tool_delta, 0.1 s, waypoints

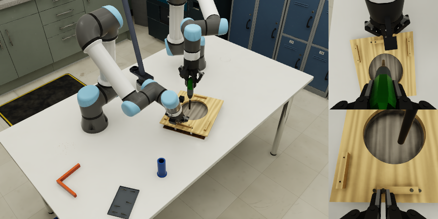R 43 1111 1209, 16 88 45, 91 4 -40, 6. L 105 924 1279, -1 100 -1, -85 0 52, 30. Camera 1202, -2 65 76, 100 3 0

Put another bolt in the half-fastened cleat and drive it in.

R500500500500500500499 L501500499501499499488
